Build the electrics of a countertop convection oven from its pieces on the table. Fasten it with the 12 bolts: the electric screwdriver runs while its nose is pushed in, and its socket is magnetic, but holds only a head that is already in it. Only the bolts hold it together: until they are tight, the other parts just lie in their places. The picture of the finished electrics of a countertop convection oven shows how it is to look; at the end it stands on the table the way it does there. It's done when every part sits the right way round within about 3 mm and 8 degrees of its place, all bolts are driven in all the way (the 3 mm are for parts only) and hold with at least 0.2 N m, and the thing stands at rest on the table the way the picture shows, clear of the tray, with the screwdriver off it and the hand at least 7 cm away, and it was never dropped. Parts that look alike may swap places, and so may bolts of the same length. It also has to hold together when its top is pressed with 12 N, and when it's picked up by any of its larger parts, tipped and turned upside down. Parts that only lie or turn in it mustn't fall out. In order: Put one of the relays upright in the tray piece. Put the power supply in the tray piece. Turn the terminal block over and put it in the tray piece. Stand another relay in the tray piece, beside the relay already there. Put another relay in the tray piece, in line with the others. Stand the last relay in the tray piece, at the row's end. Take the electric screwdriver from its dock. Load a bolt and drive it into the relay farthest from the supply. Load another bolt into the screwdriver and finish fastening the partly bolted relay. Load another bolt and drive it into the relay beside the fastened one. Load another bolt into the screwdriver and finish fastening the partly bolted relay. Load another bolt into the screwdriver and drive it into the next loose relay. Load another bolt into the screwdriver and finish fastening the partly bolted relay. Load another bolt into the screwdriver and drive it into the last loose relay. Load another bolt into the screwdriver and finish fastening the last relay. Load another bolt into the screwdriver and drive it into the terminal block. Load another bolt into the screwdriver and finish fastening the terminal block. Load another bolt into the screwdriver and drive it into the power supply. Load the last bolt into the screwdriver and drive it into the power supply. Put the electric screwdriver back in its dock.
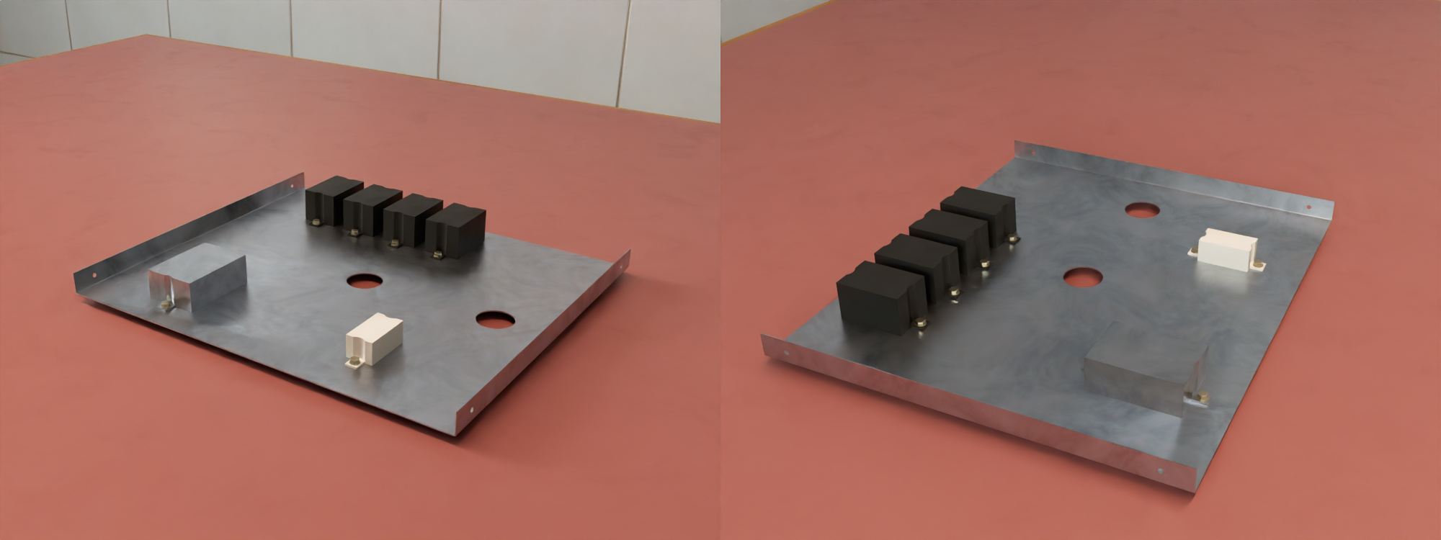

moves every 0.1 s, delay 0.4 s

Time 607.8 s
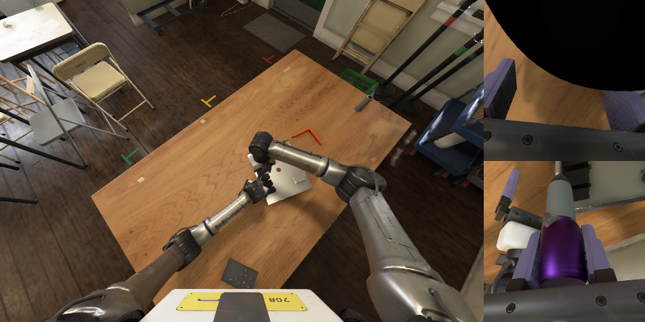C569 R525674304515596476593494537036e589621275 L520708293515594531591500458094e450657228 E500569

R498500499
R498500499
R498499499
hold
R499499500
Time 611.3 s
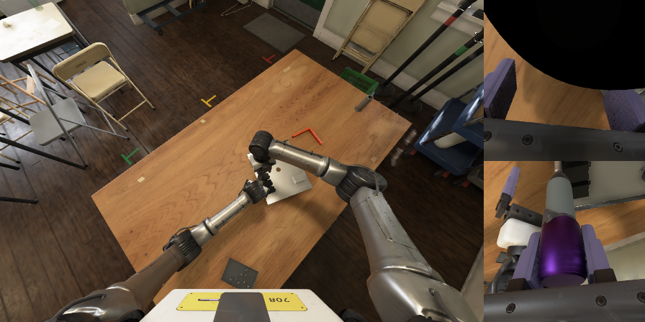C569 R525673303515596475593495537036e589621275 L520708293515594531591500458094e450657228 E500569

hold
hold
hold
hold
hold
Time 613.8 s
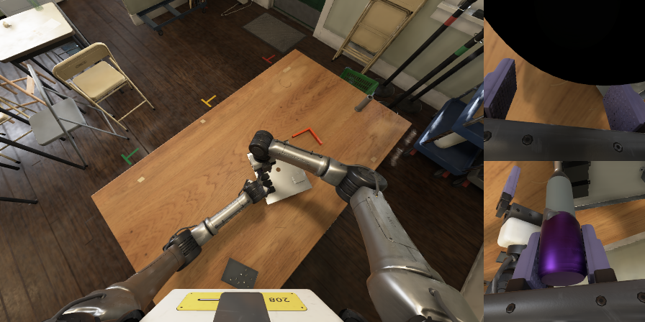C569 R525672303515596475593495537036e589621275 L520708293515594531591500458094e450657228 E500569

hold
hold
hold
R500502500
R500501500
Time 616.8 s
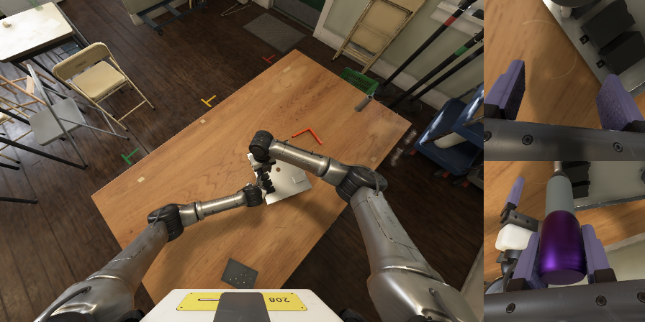C569 R525672304515596476593495537036e589621275 L519708287520592535588499453063e433650247 E500569

L526502482502503498464
L528501484502503499500
L528500489502503499500
L526500497
L523501504
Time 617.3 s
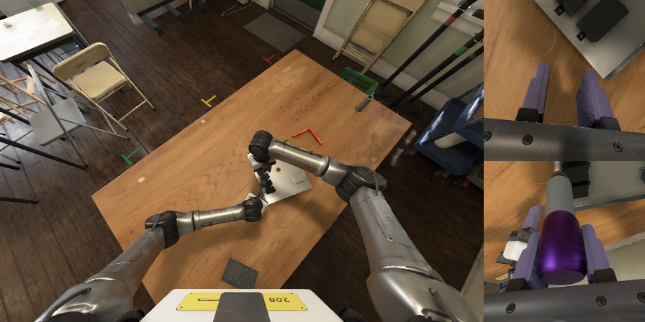C569 R525672304515596475593495537036e589621275 L525709278526588540584500446023e435653242 E500569

L522502510500501500500
L522502514e523494510
L521502517
L521501518
L521501517
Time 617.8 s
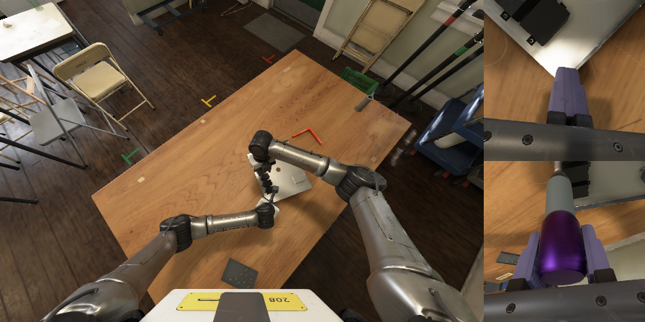C569 R525672304515596475593495537036e589621275 L538709275528587541582500443000e448653242 E500569

L520501517
L516503514
L511506511
L506509506
L503510503
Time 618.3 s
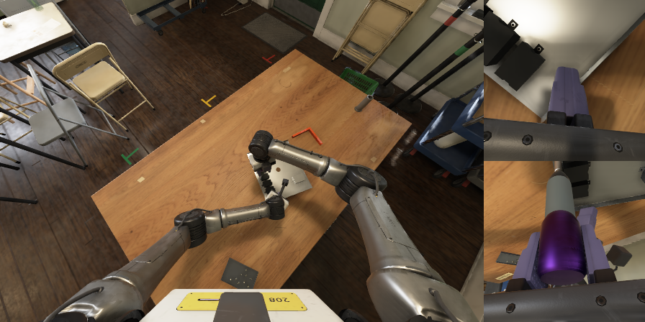C569 R525672304515596475593495537036e589621275 L549710284528587540582500442000e461649246 E500569

L501509501
L500506501
L500503501
hold
hold
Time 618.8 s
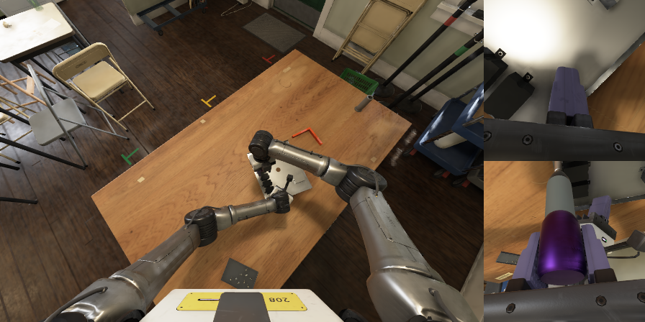C569 R525672304515596475593495537036e589621275 L554714288528587540582500442000e467647246 E500569

hold
R500502500
R500501500
hold
hold
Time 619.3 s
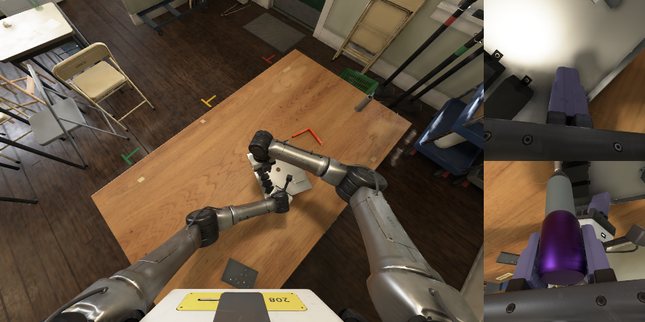C569 R525672303515596476593495537036e589621275 L554715289529587540582500442000e468647246 E500569

L500501500
hold
L499501500
L499502500
L500503499
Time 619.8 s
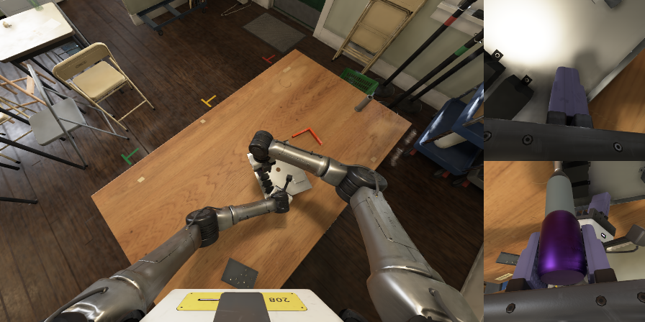C569 R525672303515596476593495537036e589621275 L554715289529587540582500442000e468647246 E500569

L501502499
L500502500
L499502500e500498504
L499502500
L500503500e500498504
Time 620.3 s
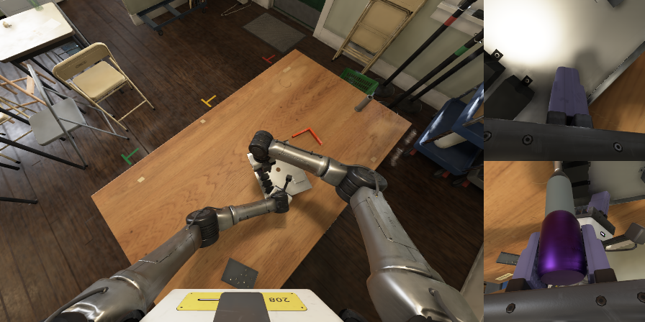C569 R525672303515596476593495537036e589621275 L554716289529587540582500442000e468647246 E500569

L501503500
L500503500
L500504500
L500505500
L500506500e502498503
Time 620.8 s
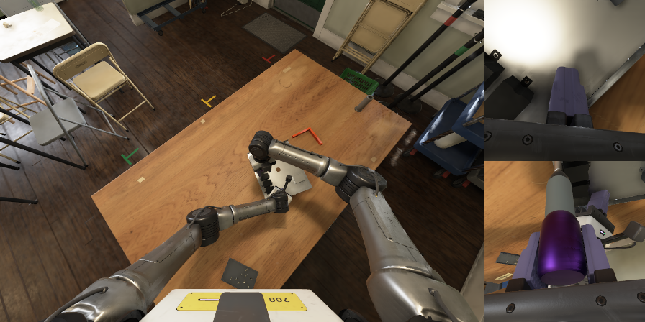C569 R525672303515596475593495537036e589621275 L554717289529587541582500442000e468646248 E500569

hold
L500507500
R500499499500500500500 L500500500
hold
hold
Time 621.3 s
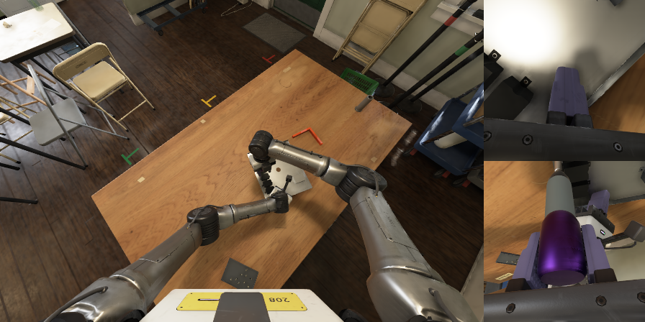C569 R525672303515596475593495537036e589621275 L554717289529587540582500442000e468646249 E500569

hold
R500500500
hold
R500500500
hold
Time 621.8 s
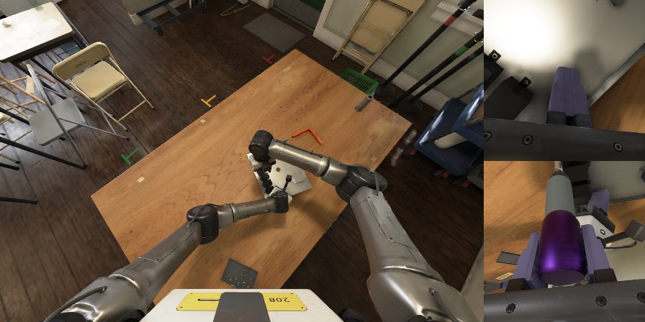C569 R525672303515596475593495537036e589621276 L554717289528587540582500442000e468645249 E500569

hold
hold
hold
hold
hold
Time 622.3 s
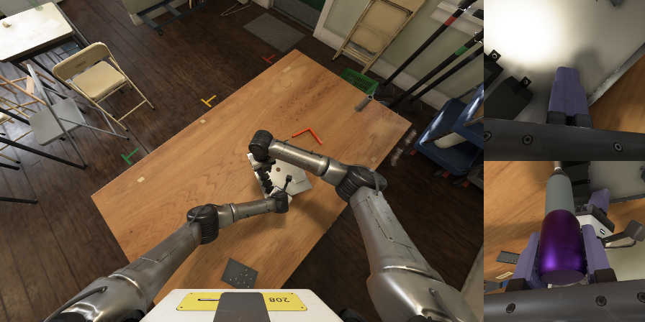C569 R525672303515596475593495537036e589621276 L554717289529587540582500442000e468646249 E500569

hold
L500500500
hold
hold
hold
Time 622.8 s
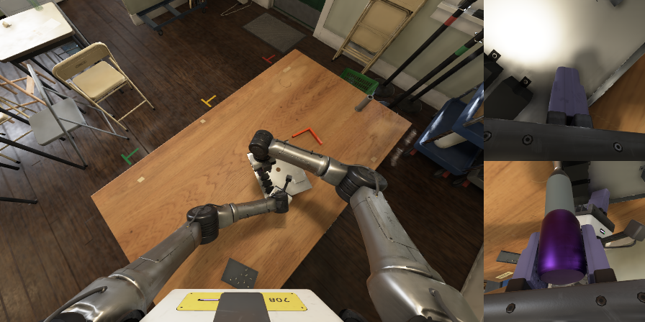C569 R525672303515596475593495537036e589621276 L554717289529587540582500442000e468646249 E500569

hold
hold
hold
R500502500
R500501500
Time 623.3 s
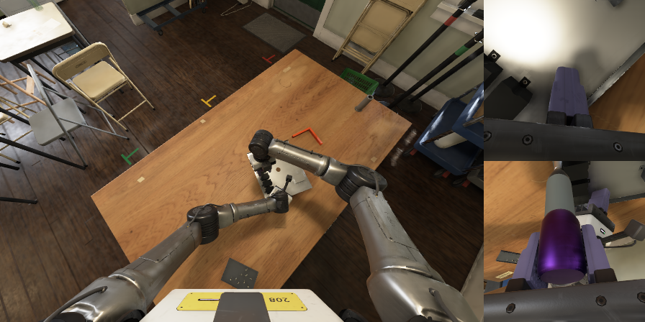C569 R525672303515595474593495537036e589621276 L554717289529587540582500442000e468645249 E500569

hold
hold
hold
hold
hold
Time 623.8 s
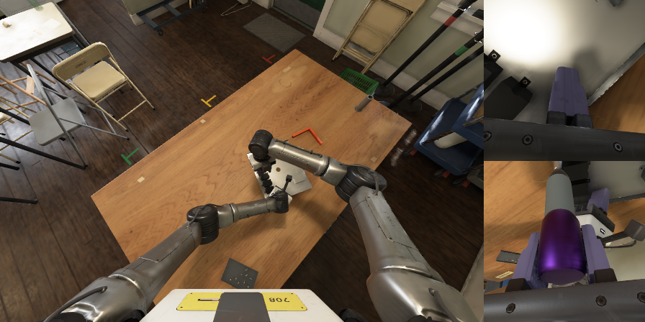C569 R525672303515595474593495537036e589621276 L554717289529587540582500442000e468645249 E500569

hold
hold
hold
hold
hold
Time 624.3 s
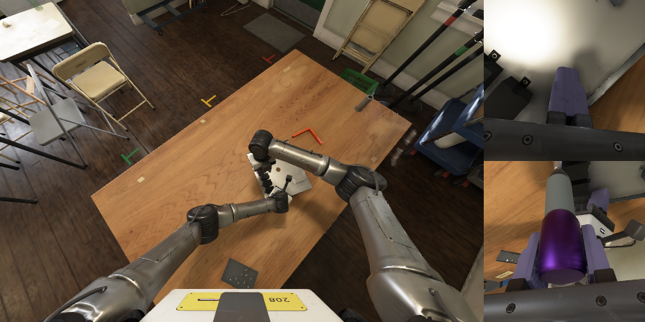C569 R525672303515595474593495537036e589621276 L554717289529587540582500442000e468645249 E500569

hold
hold
hold
hold
hold
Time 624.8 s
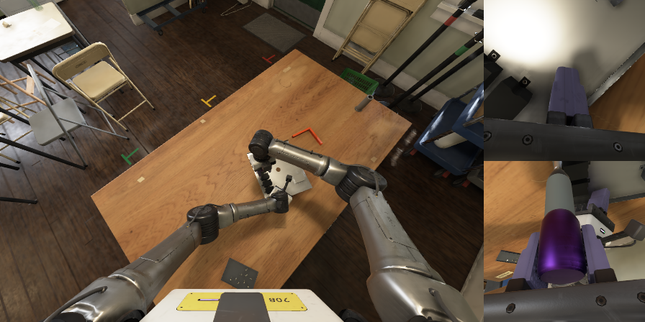C569 R525672303515595474593495537036e589621276 L554717289529587540582500442000e468645249 E500569

hold
hold
hold
hold
hold
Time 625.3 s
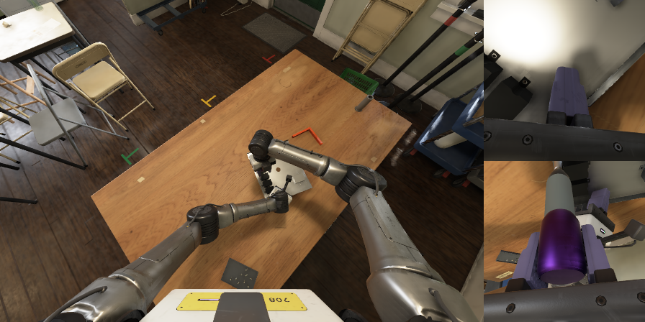C569 R525672303515595474593495537036e589621276 L554717289529587540582500442000e468645249 E500569

hold
hold
hold
hold
hold
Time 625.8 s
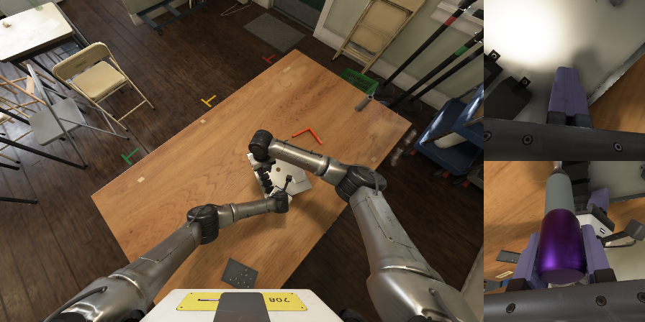C569 R525672303515595474593495537036e589621276 L554717289529587540582500442000e468645249 E500569

hold
hold
hold
L499501500
hold
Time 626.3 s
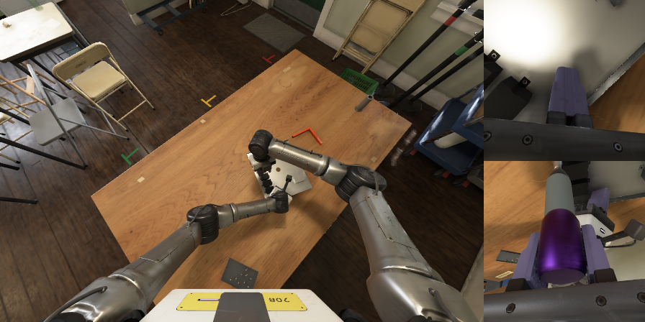C569 R525672303515595474593495537036e589621276 L554717289529587540582500442000e468645249 E500569

L499502500
L500503500
L500504500
L500505500
L500506499
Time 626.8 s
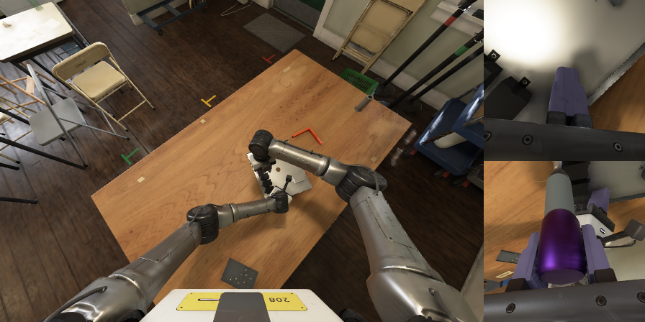C569 R525672303515595474593495537036e589621276 L554717289529587540582500442000e468646249 E500569

R500501500
hold
hold
R500500500
hold
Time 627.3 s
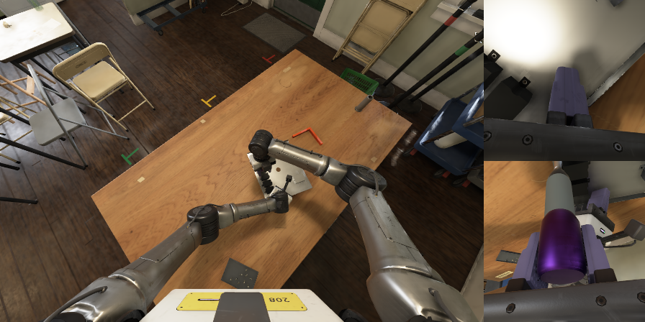C569 R525672303515595474593495537036e589621276 L554717289528587540582500442000e468646249 E500569

hold
hold
hold
hold
hold
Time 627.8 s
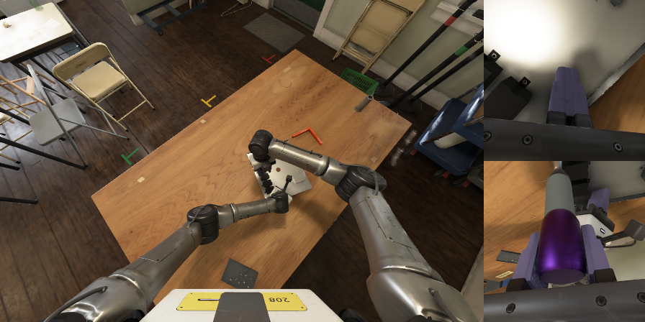C569 R525672303515595474593495537036e589621276 L554717289528587540582500442000e468646249 E500569

R500502499
R500501499
hold
hold
hold
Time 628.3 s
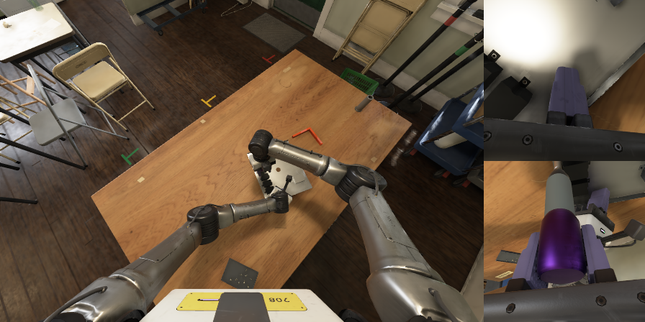C569 R525672303515595474593495537036e589621276 L554717289528587540582500442000e468646249 E500569

R500501500
hold
R500502500
R500501500
hold
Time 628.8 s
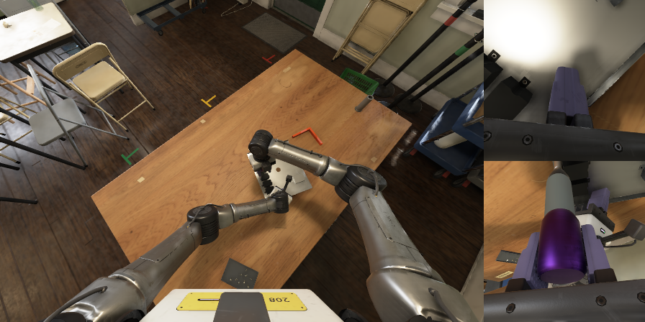C569 R525672303515595474593495537036e589621275 L554717289528587540582500442000e468646249 E500569

hold
hold
R500501499
hold
R499501499502500499500
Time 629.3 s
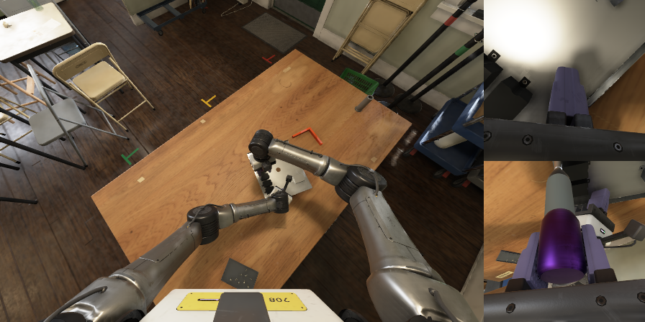C569 R525672304515595474593495537036e589621276 L554717289528587540582500442000e468646249 E500569

R497500498
R496500497502500498500
R495499495503500498500e497497503
R494500494503499497500
R494499494502499497500e496493507
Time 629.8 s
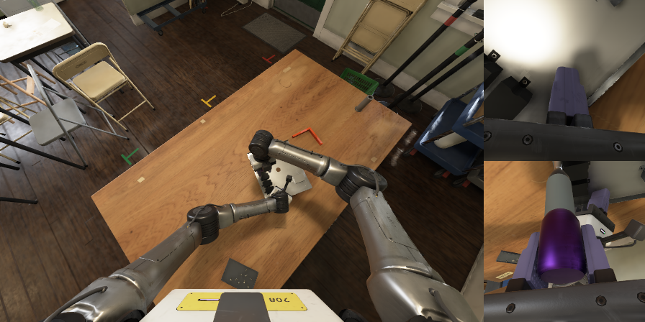C569 R524672303516595475593494537036e588621276 L554717289528587540582500442000e468646249 E500569

R494498494502500496500
R494497493503499496500e495491508
R495497494503499495500
R496498496e494490508
L498505496
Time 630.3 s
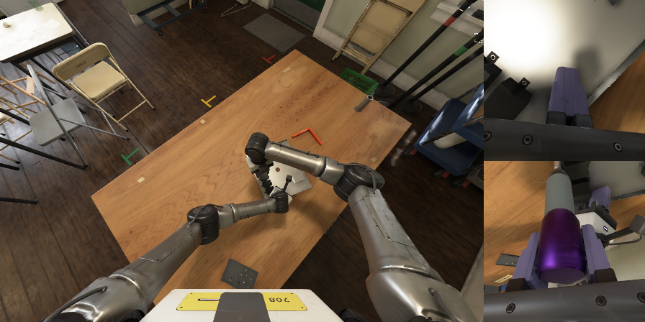C569 R522672301519595477593491536036e587620277 L554717289528587541582500442000e468646249 E500569

R497498498
Re495495505
hold
hold
hold
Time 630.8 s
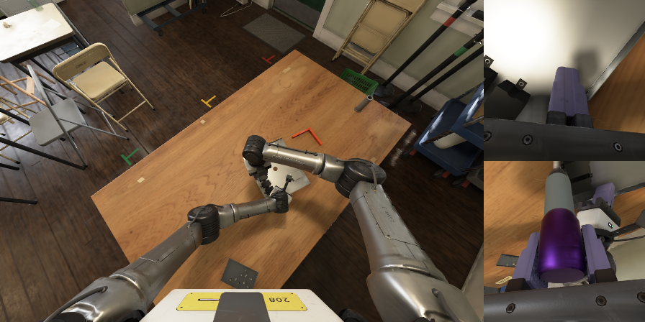C569 R521672300520596478592489537037e586617279 L554717289529586541582500442000e469645248 E500569

hold
hold
hold
hold
hold
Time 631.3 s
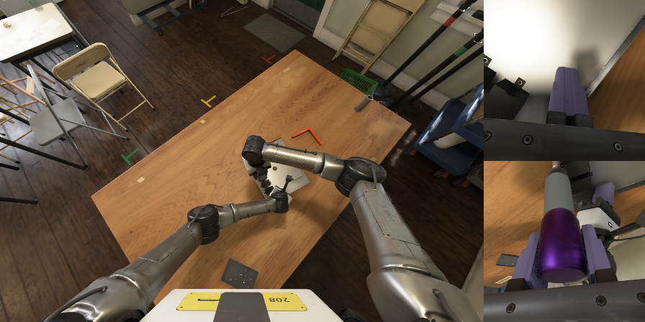C569 R521672300520595478592489537037e586616280 L554717289529587541582500442000e469645248 E500569

hold
R499498500503500497500
hold
hold
hold
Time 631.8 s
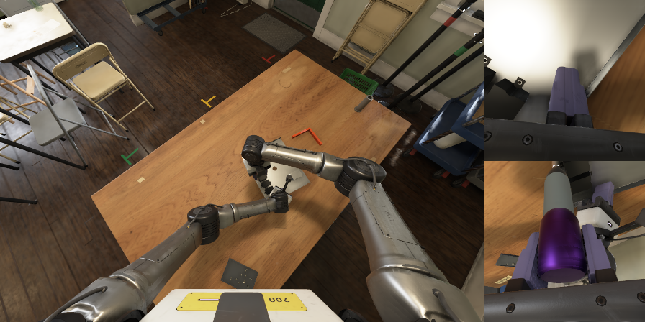C569 R521672300521595477592488537037e586616280 L554717289529587541582500442000e469645248 E500569

hold
hold
hold
hold
hold
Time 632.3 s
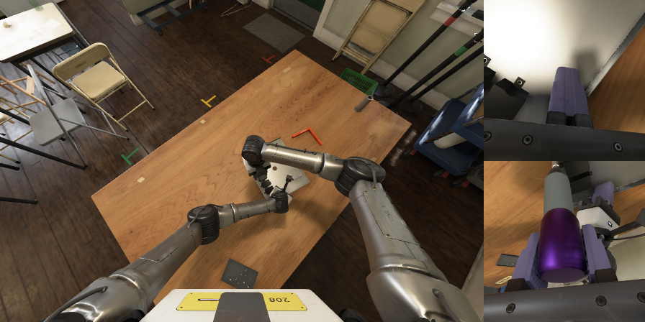C569 R521672300521595478592488536037e586616280 L554717289529587541582500442000e469645248 E500569

hold
hold
hold
hold
hold
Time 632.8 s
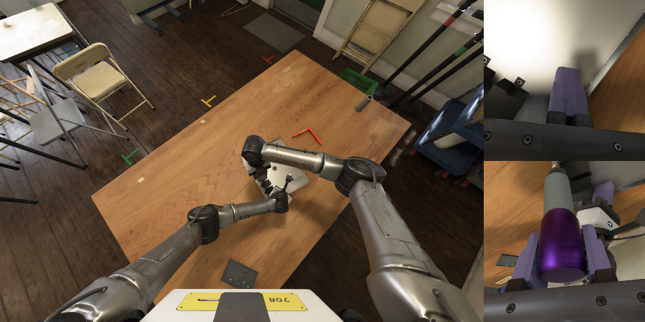C569 R520672300521595478592488536037e586616280 L554717289529587541582500442000e469645248 E500569

hold
hold
hold
hold
hold
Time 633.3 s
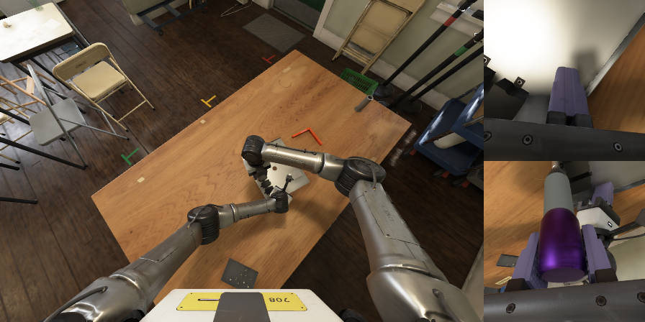C569 R520672300521595478592488536037e586616280 L554717289529587541582500442000e469645248 E500569

hold
hold
hold
hold
hold
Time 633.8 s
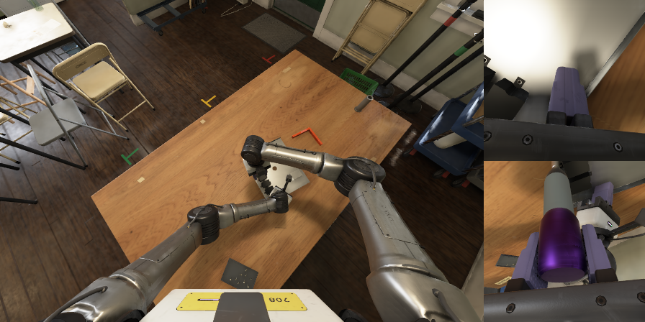C569 R520672300521595478592488536037e586616280 L554717289529587541582500442000e469645248 E500569

hold
hold
hold
hold
hold
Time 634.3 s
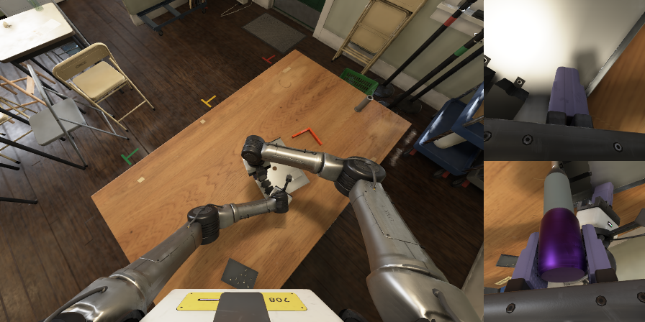C569 R521672300521595478592488536037e586616280 L554717289529587541582500442000e469645248 E500569

hold
hold
R500499500501500498500
R501499500501500499500
hold
